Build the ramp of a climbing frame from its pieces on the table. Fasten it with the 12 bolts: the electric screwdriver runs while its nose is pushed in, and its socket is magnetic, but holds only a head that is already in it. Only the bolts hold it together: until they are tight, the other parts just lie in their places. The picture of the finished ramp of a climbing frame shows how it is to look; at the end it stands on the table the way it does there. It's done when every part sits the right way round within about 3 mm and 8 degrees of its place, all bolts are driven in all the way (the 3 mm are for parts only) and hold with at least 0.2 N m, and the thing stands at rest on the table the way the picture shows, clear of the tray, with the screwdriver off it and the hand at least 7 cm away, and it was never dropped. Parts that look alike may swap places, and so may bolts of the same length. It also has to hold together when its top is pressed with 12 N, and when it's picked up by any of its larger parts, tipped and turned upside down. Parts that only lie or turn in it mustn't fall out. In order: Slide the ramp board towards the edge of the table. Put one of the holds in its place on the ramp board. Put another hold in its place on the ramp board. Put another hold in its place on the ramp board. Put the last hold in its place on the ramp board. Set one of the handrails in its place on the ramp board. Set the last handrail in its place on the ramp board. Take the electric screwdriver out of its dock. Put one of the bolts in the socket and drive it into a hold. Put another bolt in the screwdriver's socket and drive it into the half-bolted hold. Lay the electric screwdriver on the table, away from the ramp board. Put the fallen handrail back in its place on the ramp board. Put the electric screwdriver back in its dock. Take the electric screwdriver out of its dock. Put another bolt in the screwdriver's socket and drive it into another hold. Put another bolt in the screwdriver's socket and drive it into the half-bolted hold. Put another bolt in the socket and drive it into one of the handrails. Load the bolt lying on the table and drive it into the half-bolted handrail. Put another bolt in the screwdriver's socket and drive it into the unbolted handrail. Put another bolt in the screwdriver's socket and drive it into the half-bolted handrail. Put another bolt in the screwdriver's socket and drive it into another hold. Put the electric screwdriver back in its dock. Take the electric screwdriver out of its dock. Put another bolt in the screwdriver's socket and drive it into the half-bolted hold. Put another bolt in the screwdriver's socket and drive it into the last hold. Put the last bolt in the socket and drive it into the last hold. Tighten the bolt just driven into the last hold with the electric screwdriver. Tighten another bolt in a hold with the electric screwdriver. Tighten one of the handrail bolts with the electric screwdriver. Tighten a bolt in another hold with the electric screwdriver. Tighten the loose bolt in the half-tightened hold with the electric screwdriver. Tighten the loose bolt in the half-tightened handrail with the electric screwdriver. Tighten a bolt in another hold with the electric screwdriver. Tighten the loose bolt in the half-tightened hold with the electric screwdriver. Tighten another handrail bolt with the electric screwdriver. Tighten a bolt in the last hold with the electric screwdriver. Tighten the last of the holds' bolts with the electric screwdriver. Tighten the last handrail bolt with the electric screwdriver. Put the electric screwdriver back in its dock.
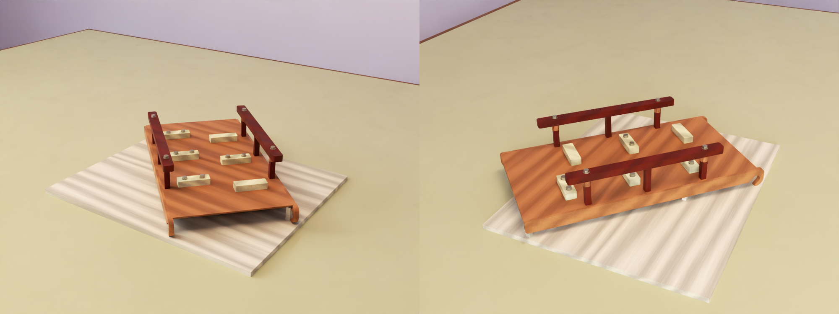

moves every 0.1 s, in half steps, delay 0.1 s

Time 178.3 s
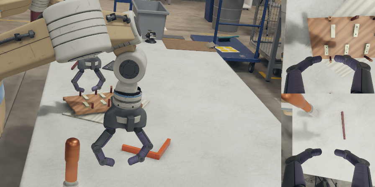C521 R501627476500600500595500530030t500476630i500523631e477541429 L464661669500600500588500547029t500523630i500477630e415569654

hold
hold
hold
hold
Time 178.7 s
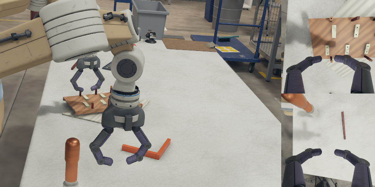C521 R500626476500600500595500530030t500476630i500523631e476541429 L463661668500600500588500548029t500523630i500477630e415569654

hold
hold
hold
hold
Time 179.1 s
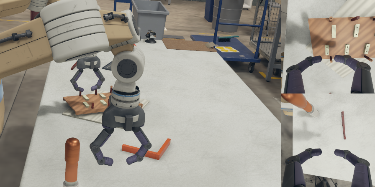C521 R500626476500600500595500530030t500476630i500523631e476541429 L463660668500600500588500548029t500523630i500477630e415569654

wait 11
Rt500498500i500502500
R498500498 L497496494
R500502500 L496496491
R507514507500496500500 L498492478
R517528515500494500500 L498486460
